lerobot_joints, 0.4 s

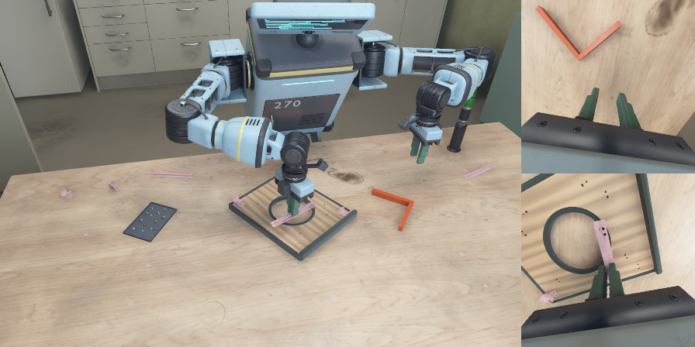R joints 123 31 -97 100 -90 84 -47, 516 -126 82, 0 1 -100, 90 43 0, 6. L joints 130 69 -96 130 -86 89 150, 398 301 131, 0 0 -100, -100 0 0, 33. Torso joints 348. Base. Camera 1366 -363 876, -79 13 -60, 18 98 -1
{"right_j1.pos": 122.7, "right_j2.pos": 31.3, "right_j3.pos": -97.0, "right_j4.pos": 99.5, "right_j5.pos": -89.7, "right_j6.pos": 83.7, "right_j7.pos": -47.1, "right_grip.pos": 5, "left_j1.pos": 129.7, "left_j2.pos": 69.4, "left_j3.pos": -95.7, "left_j4.pos": 129.6, "left_j5.pos": -86.2, "left_j6.pos": 89.5, "left_j7.pos": 150.1, "left_grip.pos": 30, "t1.pos": 347.6, "forward.pos": 0.0, "left.pos": 0.0, "turn_left.pos": 0.0}

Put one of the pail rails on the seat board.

{"right_j1.pos": 120.1, "right_j2.pos": 21.6, "right_j3.pos": -96.9, "right_j4.pos": 93.1, "right_j5.pos": -91.2, "right_j6.pos": 82.6, "right_j7.pos": -51.3, "right_grip.pos": 5, "left_j1.pos": 129.7, "left_j2.pos": 69.7, "left_j3.pos": -95.6, "left_j4.pos": 129.8, "left_j5.pos": -86.2, "left_j6.pos": 89.7, "left_j7.pos": 150.1, "left_grip.pos": 30, "t1.pos": 347.6, "forward.pos": 0.0, "left.pos": 0.0, "turn_left.pos": 0.0}
